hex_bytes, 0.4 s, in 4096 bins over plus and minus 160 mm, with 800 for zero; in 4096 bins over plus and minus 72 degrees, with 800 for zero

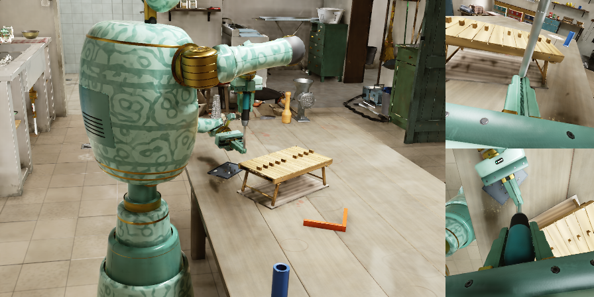R 97 474 1771, 1 100 0, 93 -1 38, 31. L 93 644 1780, 52 18 -83, -85 0 -53, 2. Base. Camera 1507, 1 34 94, 100 -2 0

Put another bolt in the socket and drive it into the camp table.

81182580C80A7FF69FFFF800800800800800800F82800800800
